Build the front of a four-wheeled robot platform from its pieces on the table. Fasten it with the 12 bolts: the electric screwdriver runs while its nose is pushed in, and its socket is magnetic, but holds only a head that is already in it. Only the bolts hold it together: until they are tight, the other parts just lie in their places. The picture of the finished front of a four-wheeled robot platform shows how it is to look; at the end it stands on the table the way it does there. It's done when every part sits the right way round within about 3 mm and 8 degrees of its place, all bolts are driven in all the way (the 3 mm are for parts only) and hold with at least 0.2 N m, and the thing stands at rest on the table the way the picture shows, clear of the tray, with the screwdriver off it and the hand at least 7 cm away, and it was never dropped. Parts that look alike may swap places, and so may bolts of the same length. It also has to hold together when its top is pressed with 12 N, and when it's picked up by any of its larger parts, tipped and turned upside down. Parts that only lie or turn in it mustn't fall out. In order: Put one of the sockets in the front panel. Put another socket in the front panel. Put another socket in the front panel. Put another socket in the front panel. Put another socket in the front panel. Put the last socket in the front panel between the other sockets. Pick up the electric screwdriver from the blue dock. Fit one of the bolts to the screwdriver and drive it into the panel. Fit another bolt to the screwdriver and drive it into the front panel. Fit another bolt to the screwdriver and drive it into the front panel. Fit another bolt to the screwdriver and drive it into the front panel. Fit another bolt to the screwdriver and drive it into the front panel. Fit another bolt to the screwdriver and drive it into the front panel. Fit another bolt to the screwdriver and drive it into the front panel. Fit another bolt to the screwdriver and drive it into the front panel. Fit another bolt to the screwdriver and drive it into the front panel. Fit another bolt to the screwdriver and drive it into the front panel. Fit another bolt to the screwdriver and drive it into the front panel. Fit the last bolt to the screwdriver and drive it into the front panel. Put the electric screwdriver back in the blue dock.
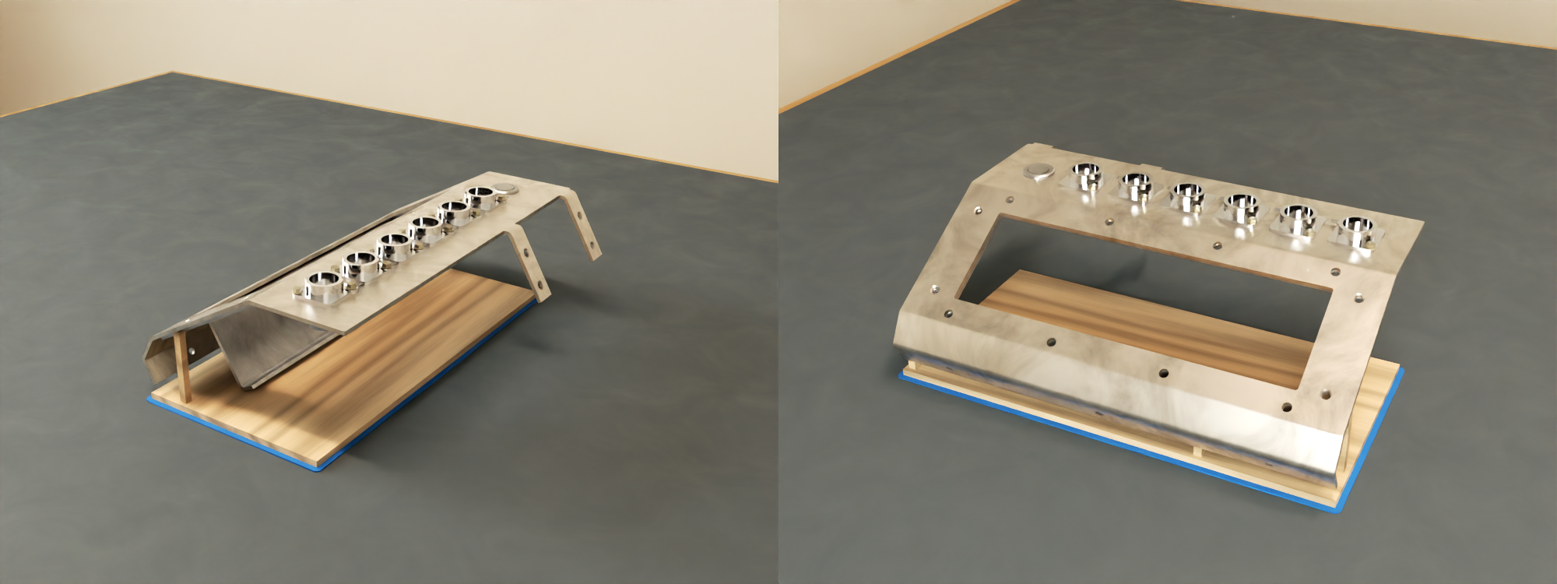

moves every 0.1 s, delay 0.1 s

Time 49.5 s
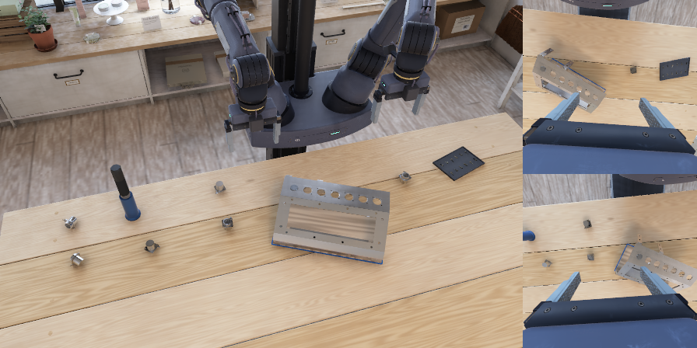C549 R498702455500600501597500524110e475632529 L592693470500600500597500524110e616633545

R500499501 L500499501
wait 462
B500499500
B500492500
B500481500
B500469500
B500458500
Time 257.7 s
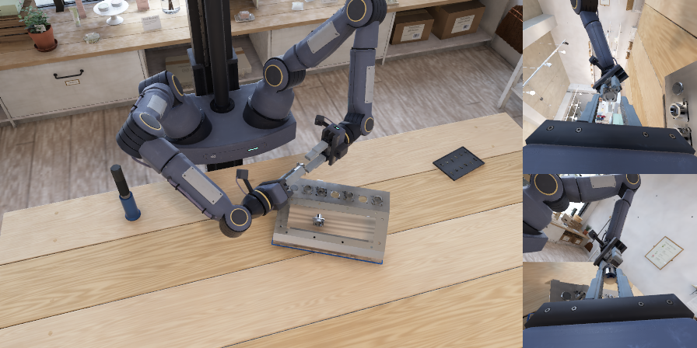C549 R528716445572500570549429449022e429683446 L533716449428500431500600500038e576648529

L494499495
L495500497
L496500498
hold
hold
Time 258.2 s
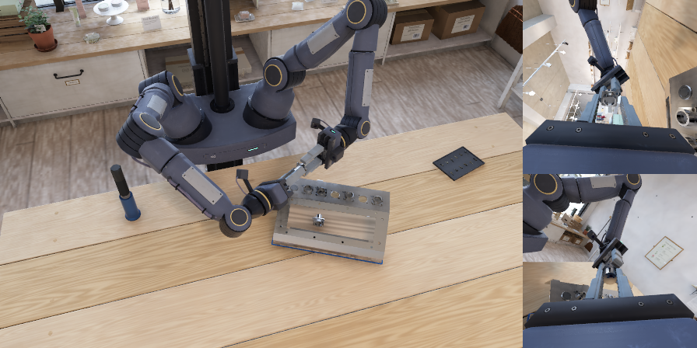C549 R528716445572500570549429449022e429683446 L531716447428500431500600500038e576649527

L500499501500500500462
hold
hold
hold
hold
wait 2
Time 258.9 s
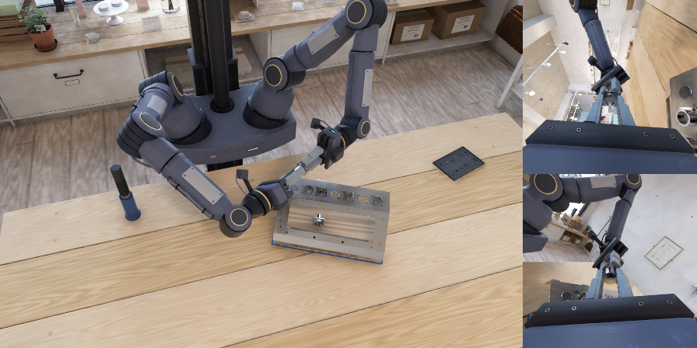C549 R528716445572500570549429449022e429683446 L531716447428500431500600500024e576649527

hold
hold
hold
hold
hold
hold
hold
hold
hold
hold
R499499501500500500516
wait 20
R497499499 L500499502
R492499494 L505499507
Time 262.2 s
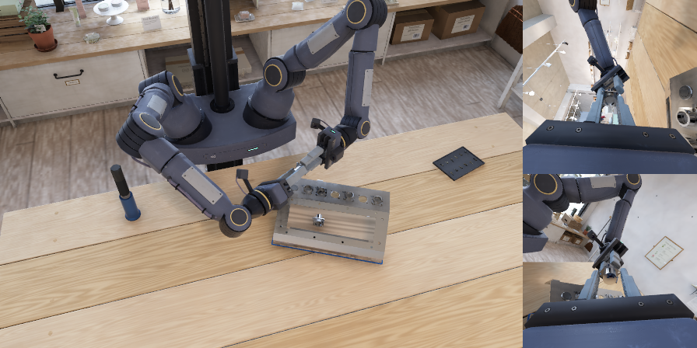C549 R528716445572500570549429449038e429683446 L531716447428500431500600500024e576649527

R485500488 L512500511502500499500
R477499482498500501500 L521502511509499494500
R469498478494500505500 L529505509519497489500
R459497480486500515500 L532508505528494483500
R452496484478500524500 L534508500533491479500
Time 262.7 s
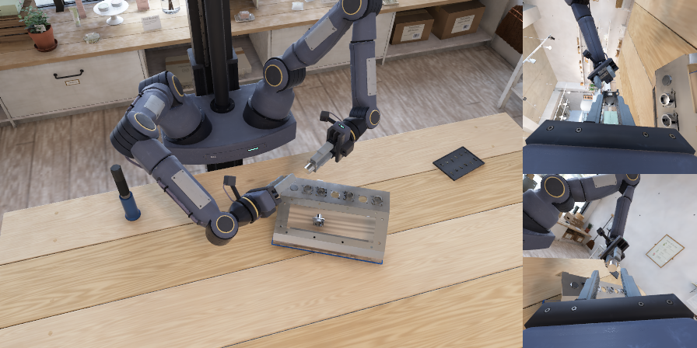C549 R519716437572505570551429452038e425681447 L540717451430517430508599515024e571643535

R450494491474500527500 L532507497532489479500
R454494497474500527500 L528507495529489481500
R455494501474500527500 L525507494528488481500
R454494504474501527500 L524507494528488480500
R453494506475501527500 L523508495526488480500
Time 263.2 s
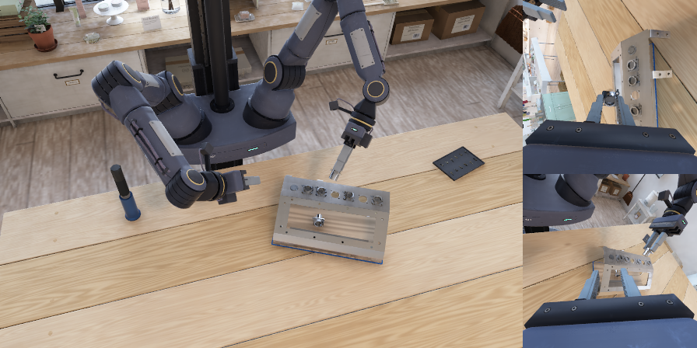C549 R494713433555564553582447479038e418654464 L556722448460575447533566568024e559635542

R449493508475501527500 L525512494527486478500
R444493510476501526500 L527514494527485476500
R443492511479501522500 L526517495524486477500
R443491512482501519500 L522520496520488481500
R445492510487501514500 L515522498513493488500
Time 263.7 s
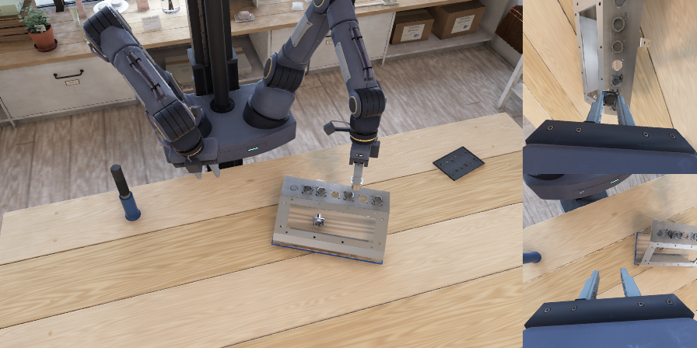C549 R466710438517597517598484492038e412636491 L570728444506598483529515595024e552637523

R449493509491501510500 L508520500506497495500
R455495508495501506500 L504516502
R460495507497501504500 L501511502
R468496506 L500506501
R475497506
